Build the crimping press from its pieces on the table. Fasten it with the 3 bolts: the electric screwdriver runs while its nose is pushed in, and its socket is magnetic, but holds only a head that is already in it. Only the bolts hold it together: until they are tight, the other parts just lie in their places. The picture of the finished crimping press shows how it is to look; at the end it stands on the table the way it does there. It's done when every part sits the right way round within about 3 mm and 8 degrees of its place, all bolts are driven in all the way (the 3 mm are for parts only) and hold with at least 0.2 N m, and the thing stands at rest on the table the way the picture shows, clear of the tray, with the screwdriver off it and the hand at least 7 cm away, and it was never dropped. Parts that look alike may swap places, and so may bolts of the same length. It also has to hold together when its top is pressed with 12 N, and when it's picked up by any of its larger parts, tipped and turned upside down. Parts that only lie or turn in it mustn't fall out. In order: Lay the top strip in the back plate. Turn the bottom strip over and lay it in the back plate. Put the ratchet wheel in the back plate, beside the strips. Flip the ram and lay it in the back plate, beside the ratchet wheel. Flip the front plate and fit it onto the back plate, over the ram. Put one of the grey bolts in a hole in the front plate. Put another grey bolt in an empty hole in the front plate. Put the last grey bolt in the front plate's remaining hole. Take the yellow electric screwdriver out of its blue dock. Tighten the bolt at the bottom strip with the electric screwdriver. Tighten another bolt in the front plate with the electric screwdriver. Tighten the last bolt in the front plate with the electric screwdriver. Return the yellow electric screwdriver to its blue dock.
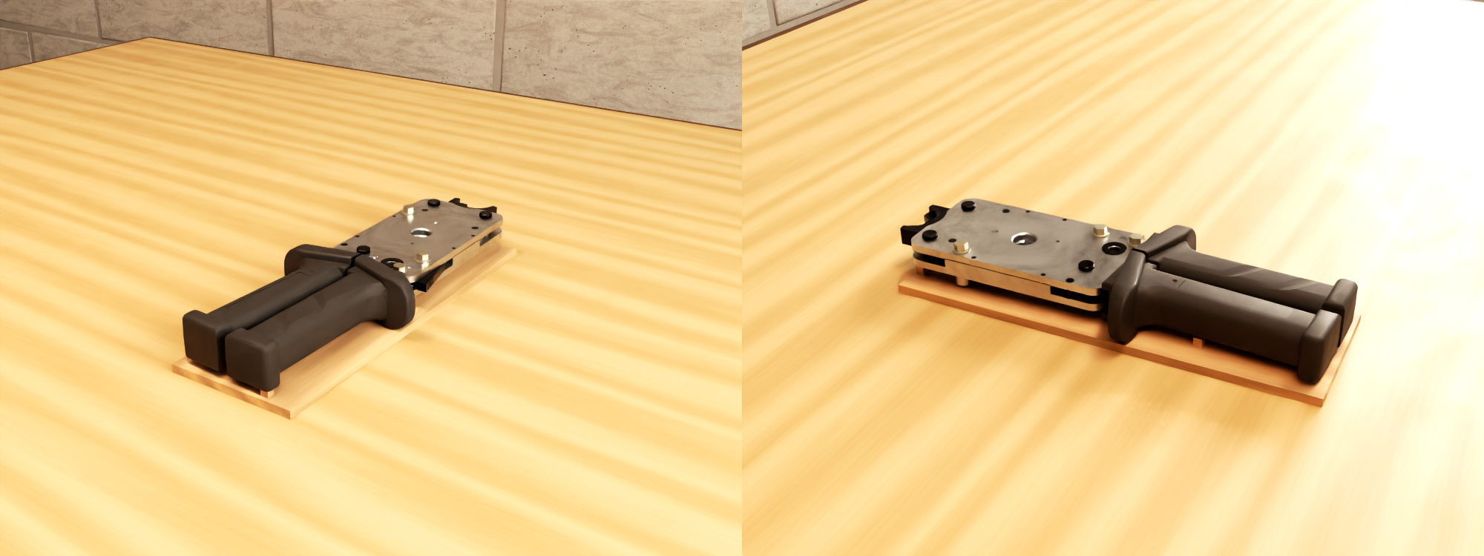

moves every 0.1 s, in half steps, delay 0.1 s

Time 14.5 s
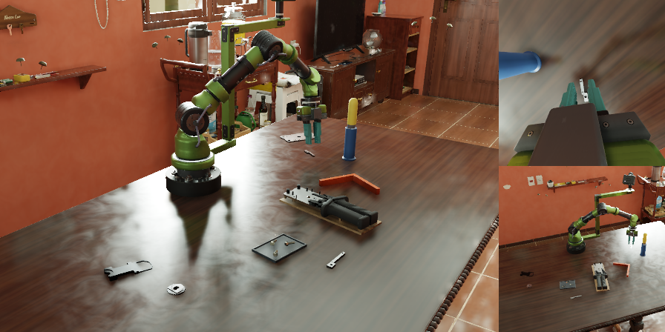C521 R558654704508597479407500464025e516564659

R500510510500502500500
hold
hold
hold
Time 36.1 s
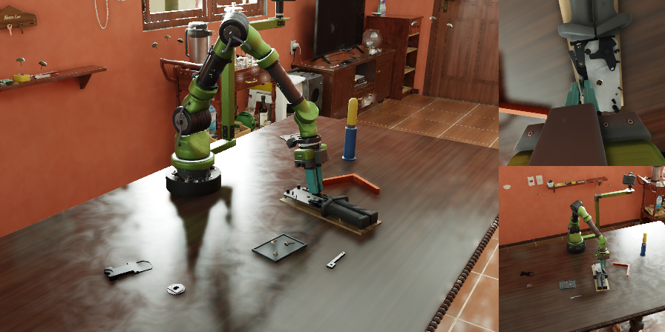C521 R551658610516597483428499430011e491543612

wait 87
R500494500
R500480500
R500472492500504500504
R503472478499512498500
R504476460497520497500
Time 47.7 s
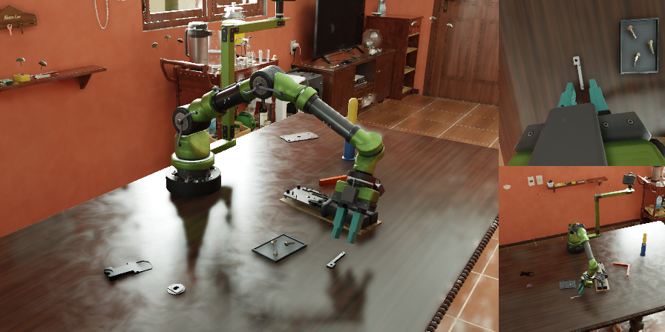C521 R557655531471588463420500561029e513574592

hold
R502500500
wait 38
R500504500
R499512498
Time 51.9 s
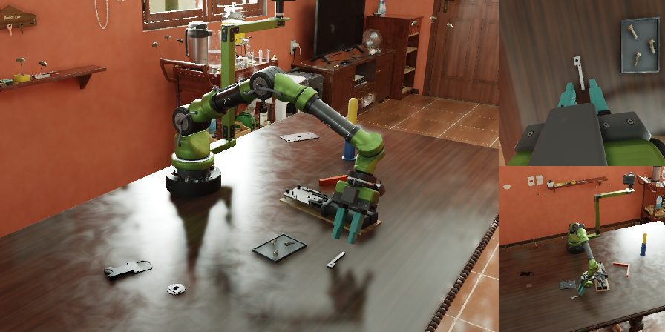C521 R557655531471588462420500560029e513574592

R499522498
R499528498
R499528498500502500500
R499524498
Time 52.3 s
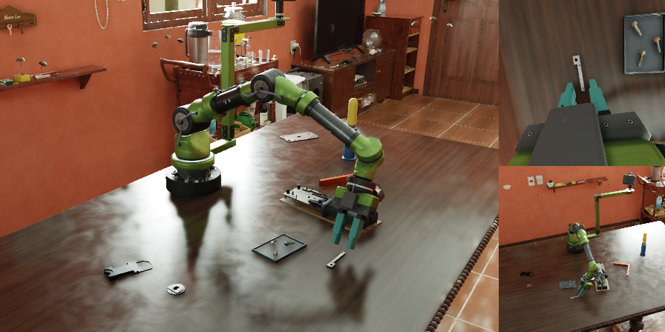C521 R557660530471588463420500561029e514577591

R500518498
hold
hold
R500500500500500500496
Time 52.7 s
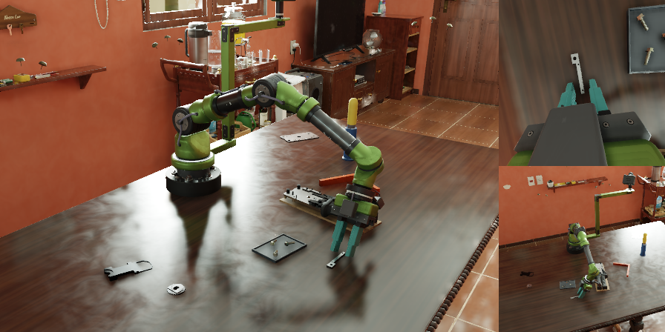C521 R557663530471588463421500561029e515579590

R500500500
hold
R500500500500500500496
hold
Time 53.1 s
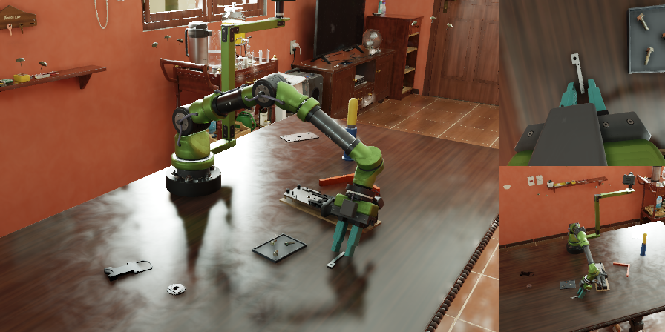C521 R557663530471588463421500561022e515579590

R500500500500500500496
hold
R500500500500500500496
hold
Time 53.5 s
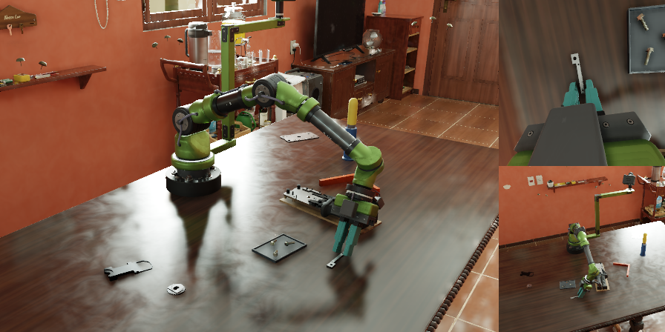C521 R557663530471588463421500561014e515579590

R500500500500500500497
hold
R500500500500500500497
hold
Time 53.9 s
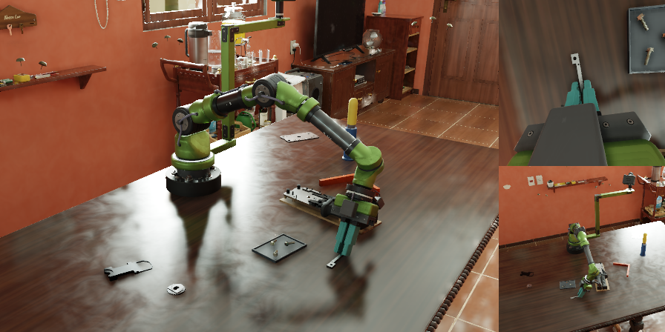C521 R557663530471588463421500561006e515579590

R500500500500500500497
hold
hold
R500500500500500500506
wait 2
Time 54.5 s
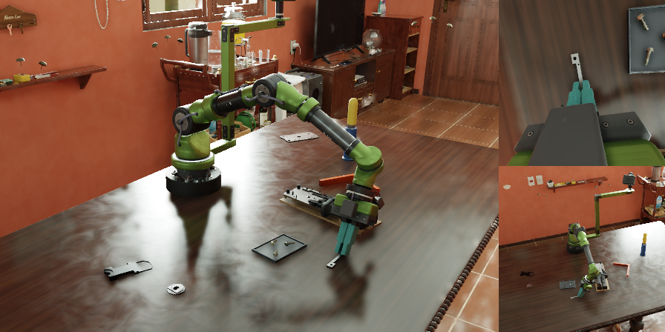C521 R557663530471588463421500561006e515579590

hold
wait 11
R500496500
R500484500
R500470500
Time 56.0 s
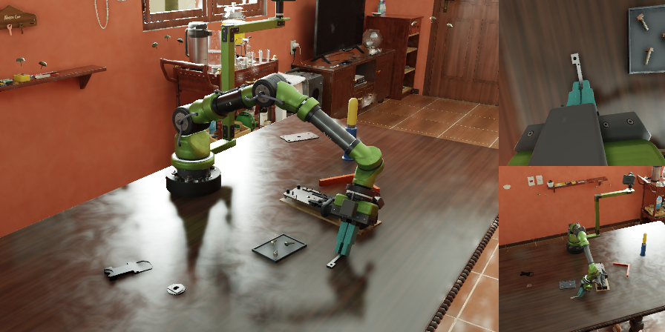C521 R557663530471588463421500561006e515579590

R500454500
R499442504502498499500
R495436513510494494500e469454501
R490442522516490492500
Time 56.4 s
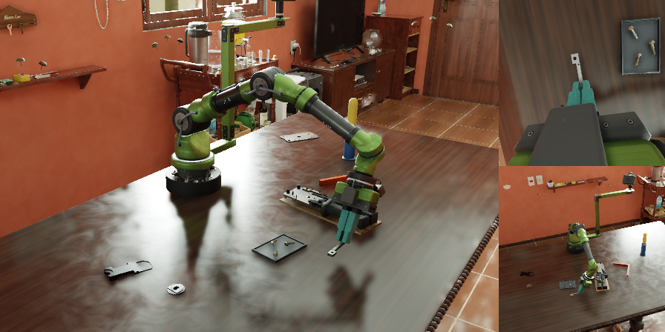C521 R556652531473589464420500560006e510571592

R487464530524486487500
R488486534528484486500
R487492536529482484500
R487492538529482484500
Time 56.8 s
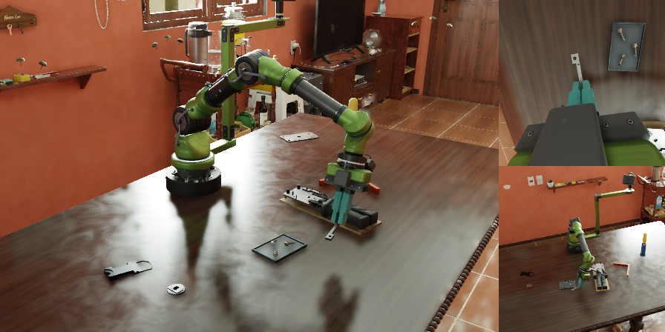C521 R554645537485596478414498550006e500562590

R487492538530482487500
R487492538530482487500
R485492537530484487500
R483492537531484489500
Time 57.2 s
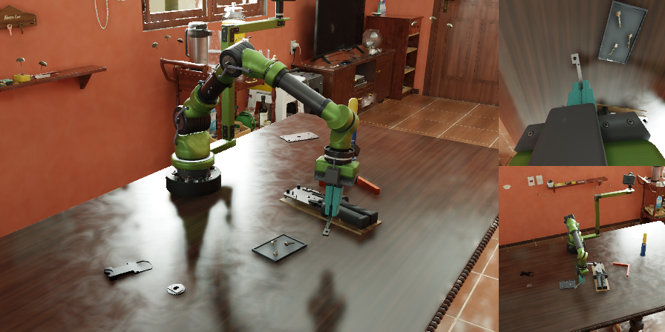C521 R551643545496600496408498539006e493558588

R482494539531482491500
R482496539531482491500
R482496539533484492500e471510474
R480498538532484494500
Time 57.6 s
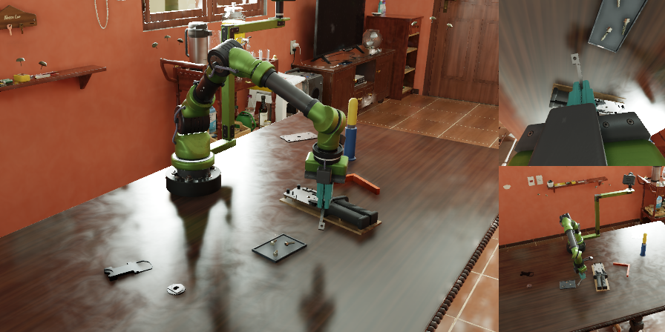C521 R547642554503597523403498524006e485558583

R481498536532482494500
R481500536532482496500
R480500538532482496500
R478504538532482497500
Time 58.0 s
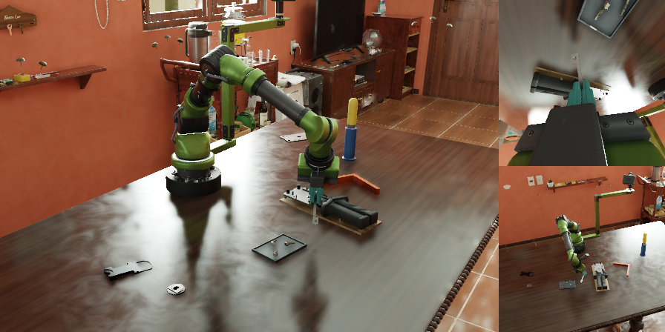C521 R543641563503589546401498510006e482562578

R478504538533482500500
R477504536533484500500
R477506536533484500500
R479510536533482502500
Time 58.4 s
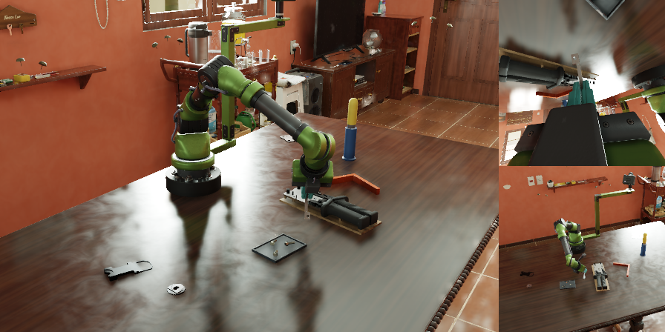C521 R538642570497576564400498498006e482567574

R479512534532482504500
R479512534532482506500
R480512532532484504500
R480512530530484503500
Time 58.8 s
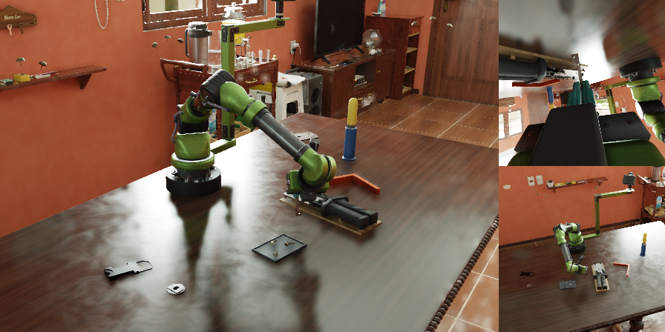C521 R533645579485556582402498483006e484577569

R481510526526486504500
R485508519520488503500
R490510508512492501500
R497512497506496501500
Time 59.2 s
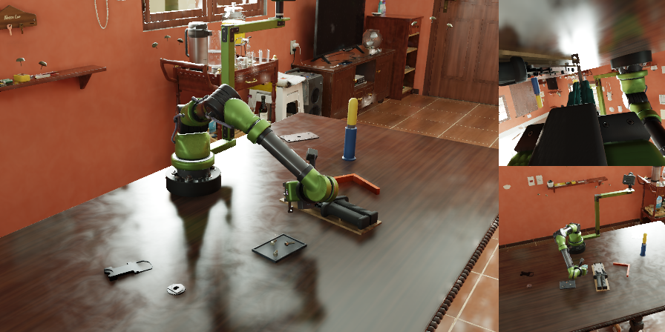C521 R529647583476541588403500474006e486583567

R502512484498498500500
R506510477490498498500
R508508475484500496500
R508510475481500493500e496492501
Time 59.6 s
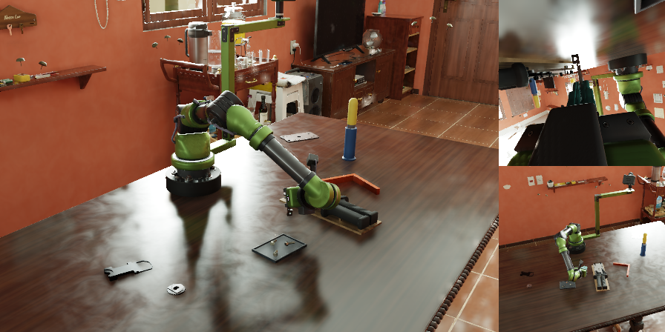C521 R530649581474541587404500472006e487586566

R506514475475500492500
R506516475469500490500
R506516477466500489500
R505516479463500491500
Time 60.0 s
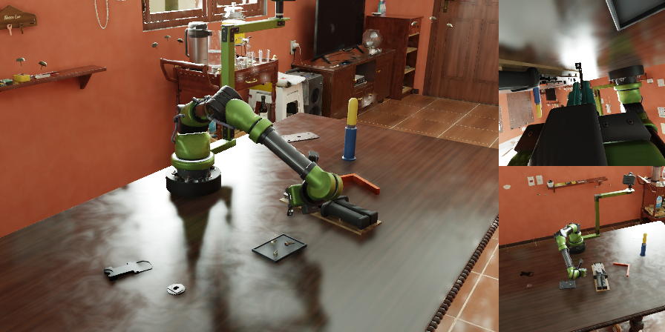C521 R531651575477557579404500471006e486582567

R505518481463500491500
R504518483464500489500
R504518483464500489500
R504516483462502489500
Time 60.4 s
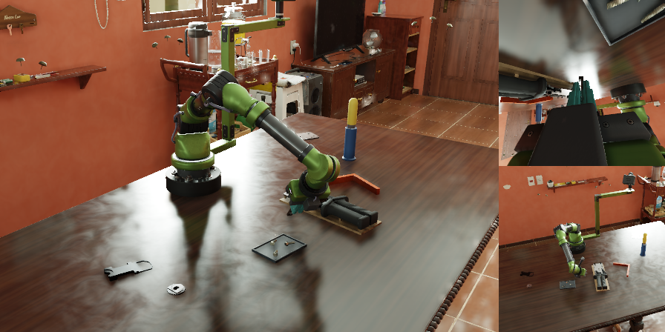C521 R533654570482580558404500471006e483571572

R506514485464502489500
R506514485464500489500
R506516485464500489500e487466521
R503518486466500489500
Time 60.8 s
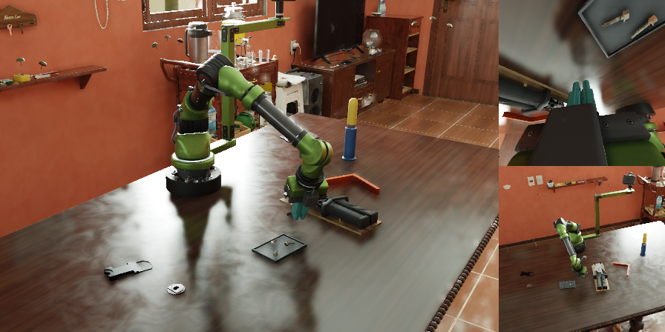C521 R534657567489592537404500472006e481564576

R503520488465500491500
R502520492467500492500
R501518494473500491500
R501516494481500493500
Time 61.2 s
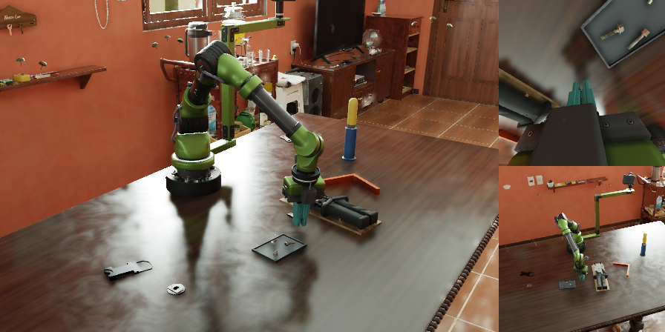C521 R534662565497599510404500472006e479556582

R501514496484500496500
R500510498490500498524
hold
R500502500498500500500
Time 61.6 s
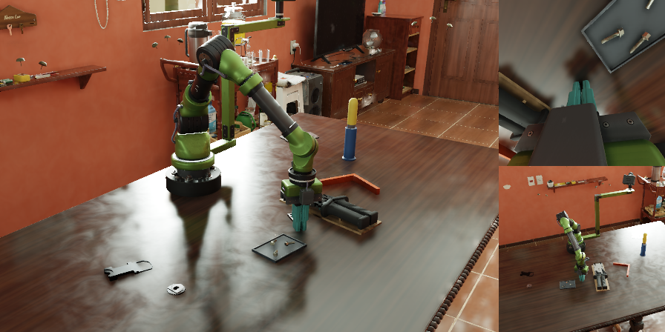C521 R535664564500600500404500472006e480555584

R500500500
hold
hold
hold
